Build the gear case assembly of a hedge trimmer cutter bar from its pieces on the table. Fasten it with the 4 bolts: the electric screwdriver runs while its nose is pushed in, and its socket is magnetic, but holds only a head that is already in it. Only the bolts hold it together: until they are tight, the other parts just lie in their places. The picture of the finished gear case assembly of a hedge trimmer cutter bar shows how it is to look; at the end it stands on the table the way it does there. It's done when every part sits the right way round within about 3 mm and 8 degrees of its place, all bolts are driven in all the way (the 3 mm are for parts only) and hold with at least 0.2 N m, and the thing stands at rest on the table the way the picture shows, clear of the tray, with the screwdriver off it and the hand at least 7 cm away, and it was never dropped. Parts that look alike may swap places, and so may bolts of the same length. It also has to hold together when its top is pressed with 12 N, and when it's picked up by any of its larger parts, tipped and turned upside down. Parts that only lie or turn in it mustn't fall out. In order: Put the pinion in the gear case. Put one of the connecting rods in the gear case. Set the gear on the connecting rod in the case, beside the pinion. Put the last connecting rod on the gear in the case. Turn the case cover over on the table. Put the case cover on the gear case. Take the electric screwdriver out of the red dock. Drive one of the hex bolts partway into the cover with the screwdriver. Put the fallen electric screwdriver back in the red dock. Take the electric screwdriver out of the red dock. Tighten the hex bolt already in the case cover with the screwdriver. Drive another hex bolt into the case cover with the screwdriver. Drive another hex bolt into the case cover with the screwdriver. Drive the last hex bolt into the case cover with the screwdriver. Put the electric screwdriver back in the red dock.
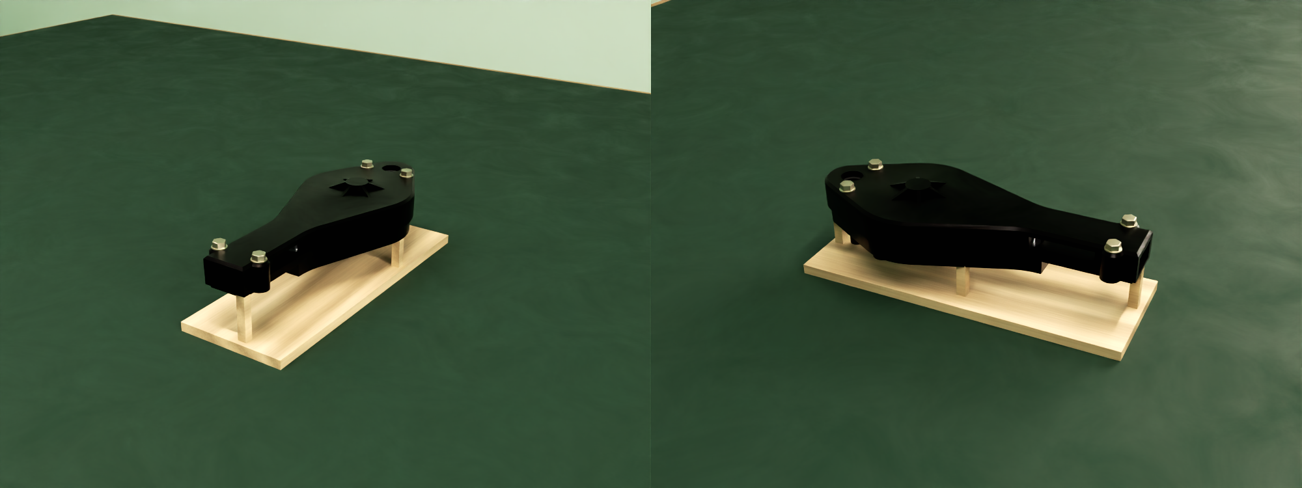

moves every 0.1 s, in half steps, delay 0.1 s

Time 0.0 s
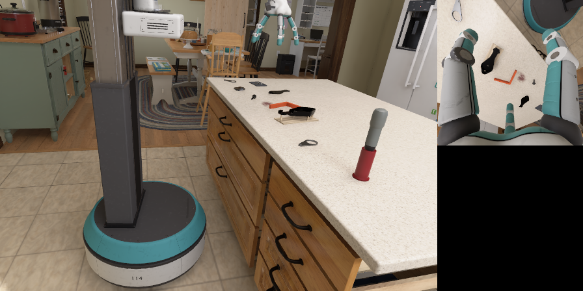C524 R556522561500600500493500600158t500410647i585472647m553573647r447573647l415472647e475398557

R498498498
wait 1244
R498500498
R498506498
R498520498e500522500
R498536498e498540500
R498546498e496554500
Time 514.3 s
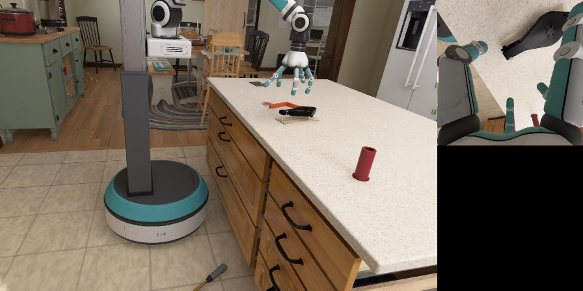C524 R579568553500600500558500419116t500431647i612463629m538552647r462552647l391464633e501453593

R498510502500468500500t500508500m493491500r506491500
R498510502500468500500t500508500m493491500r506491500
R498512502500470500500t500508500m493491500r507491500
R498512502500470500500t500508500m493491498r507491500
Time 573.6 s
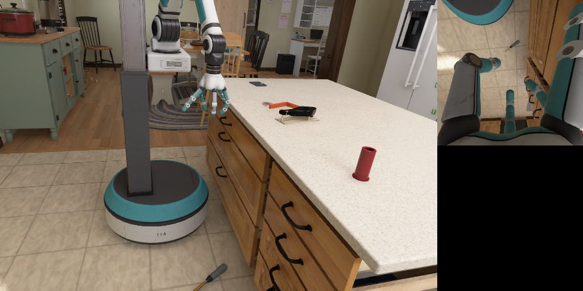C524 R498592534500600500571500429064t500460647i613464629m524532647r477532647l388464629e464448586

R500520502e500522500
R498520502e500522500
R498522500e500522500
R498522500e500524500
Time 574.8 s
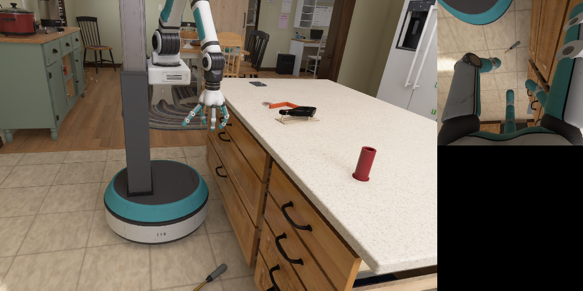C524 R498607534500600500571500429064t500460647i613464629m524532647r477532647l388464629e464464586

R500526502e500528500
R500526500e500528500
R498524500e500526500
R498524500e500526500
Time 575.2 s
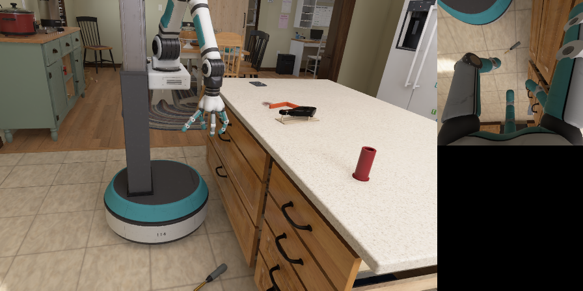C524 R498613534500600500571500429064t500460647i613464629m524532647r477532647l388464629e464470586

R500526502e500528500
R500526502e502528500
R500526502e500528500
R500526500e500528500
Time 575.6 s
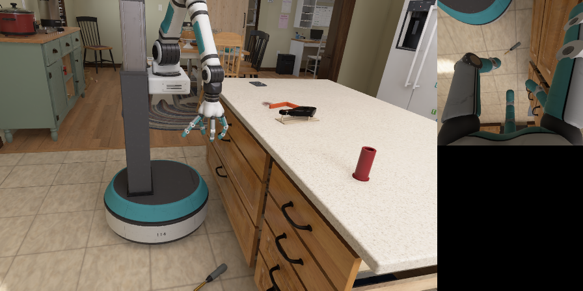C524 R498619534500600500571500429064t500460647i613464629m524532647r477532647l388464629e464476586

R500526500e500528500
R498526500e500528500
R498526502e500528500
R500526502e500528500
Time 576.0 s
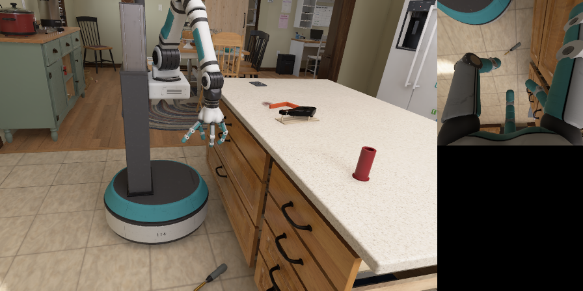C524 R498625534500600500571500429064t500460647i613464629m524532647r477532647l388464629e464482586

R500526500e500528500
R500526500e500528500
R498526502e500528500
R500526502e500528500
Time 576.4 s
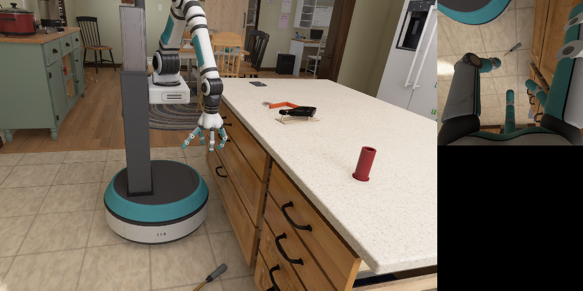C524 R498631534500600500571500429064t500460647i613464629m524532647r477532647l388464629e464488586

R500526500e500528500
R500526500e500528500
R498526500e500528500
R498526502e500526500
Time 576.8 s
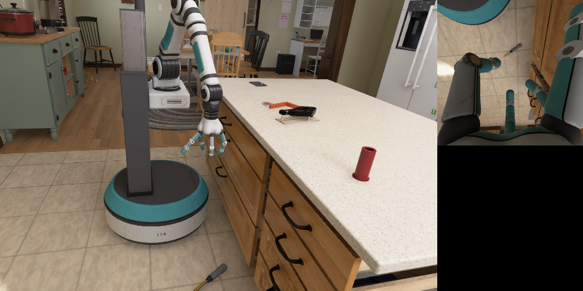C524 R498637534500600500571500429064t500460647i613464629m524532647r477532647l388464629e464494586

R500524502e502526500
R500524500e502526500
R500526500e500526500
R500524502e500526500
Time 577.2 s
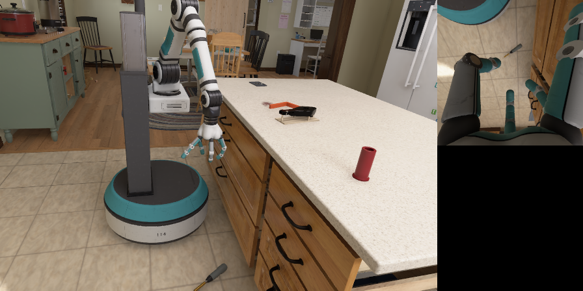C524 R498643534500600500571500429064t500460647i613464629m524532647r477532647l388464629e464500586

R500524502e500526500
R498524500e500526500
R498524500e500526500
R500522500e500524500
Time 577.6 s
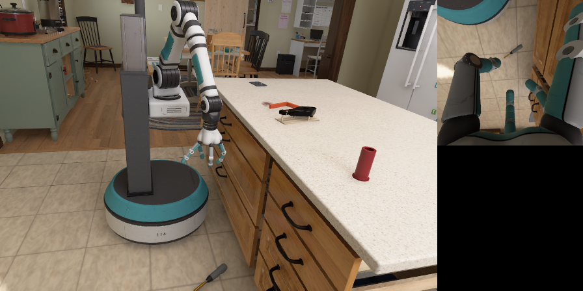C524 R498649534500600500571500429064t500460647i613464629m524532647r477532647l388464629e464505586

R500522502e502524500
R500522502e502524500
R500522500e500524500
R500520500
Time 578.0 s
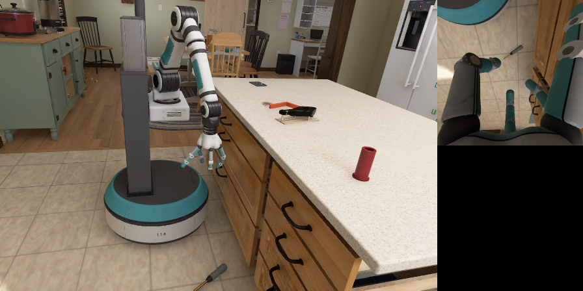C524 R498654534500600500571500429064t500460647i613464629m524532647r477532647l388464629e464510586

R498520500e500522500
R500520500
R500520502e500524502
R500518500e498522502
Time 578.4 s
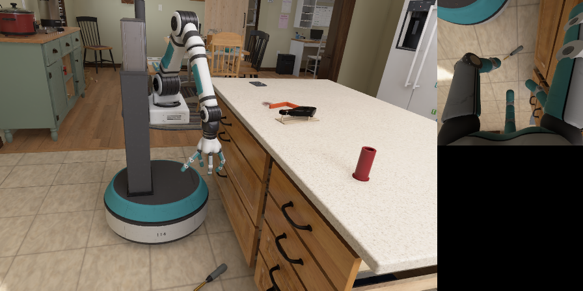C524 R498658534500600500571500429064t500460647i613464629m524532647r477532647l388464629e464515586

R498520502e498524502
R500516500
R500518500e502518500
R500518500
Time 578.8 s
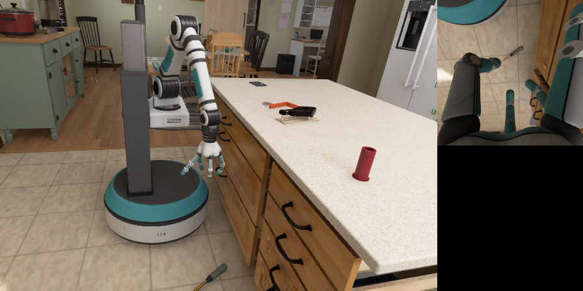C524 R498663534500600500571500429064t500460647i613464629m524532647r477532647l388464629e464519586

R498516502e498520502
R500514500
R500514502e500518502
R500512500
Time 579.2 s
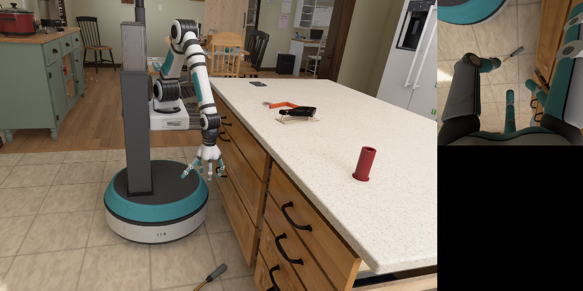C524 R498666534500600500571500429064t500460647i613464629m524532647r477532647l388464629e464523586

R498514502e498518502
R500512500
R500512502e500516502
R500510500
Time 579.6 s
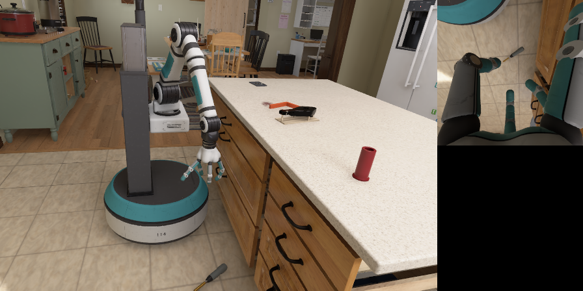C524 R498669534501600500571500429064t500460647i613464629m524532647r477532647l388464629e464526586

R498512500e500514500
R500510500
R500508502
R500506500e500510502
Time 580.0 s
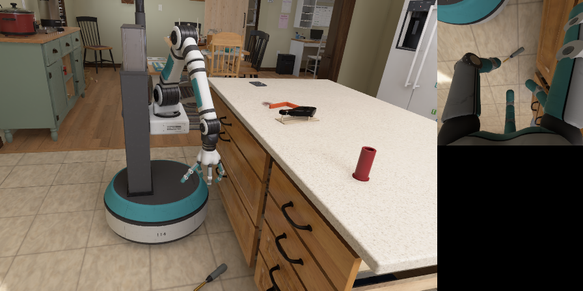C524 R498671534500600500571500429064t500460647i613464629m524532647r477532647l388464629e464528586

R500508500
R500506500
R500504502e500508502
R498506502
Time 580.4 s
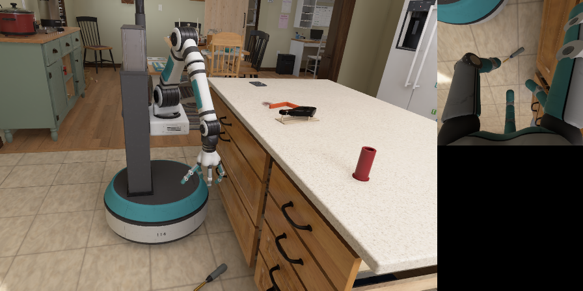C524 R498673534500600500571500429064t500460647i613464629m524532647r477532647l388464629e464530586

R498504500
R500502500
R500504500
hold
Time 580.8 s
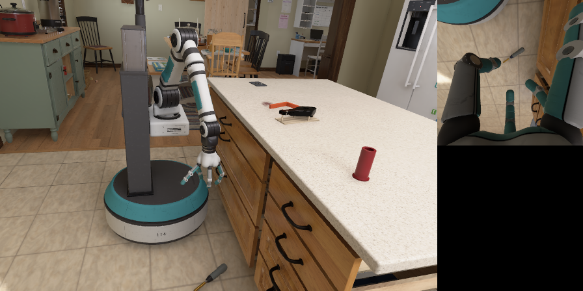C524 R498674534500600500571500429064t500460647i613464629m524532647r477532647l388464629e464530586

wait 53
R500500502
R500504502e498508504
R500510500
R500518500e498524502
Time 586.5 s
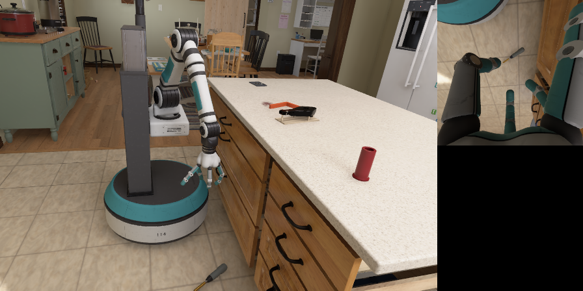C524 R498675534500600500571500429064t500460647i613464629m524532647r477532647l388464629e464532586

R500528500e498532504
R498536502e498540504
R498540500e500542502
R500548500e500550500
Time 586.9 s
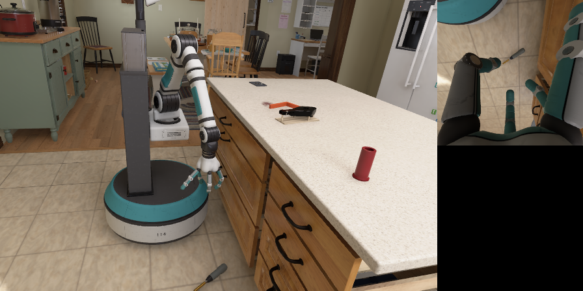C524 R498682534500600500571500429064t500460647i613464629m524532647r477532647l388464629e464540586

R500556500e500558502
R500560502e498566504
R500564500e496572506
R500568500e493582510
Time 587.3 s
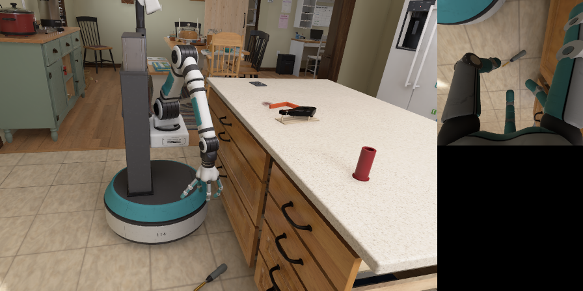C524 R498695534501600500571499429064t500460647i613464629m524532647r477532647l388464629e465552584

R500572500e489590517
R500574500e485598525
R500576502e480604531
R500574500e476610539
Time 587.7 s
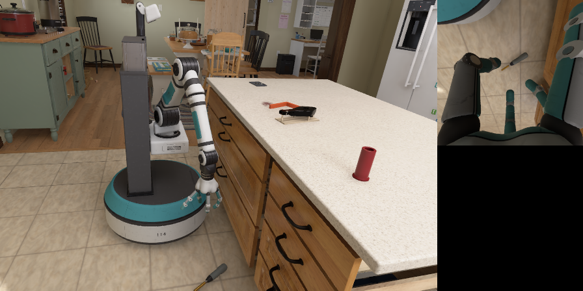C524 R498711534501600500571499429064t500460647i613464629m524532647r477532647l388464629e468565580

R500572500e470616546
R500570500e465618554
R500568500e461620560
R500564500e458622566
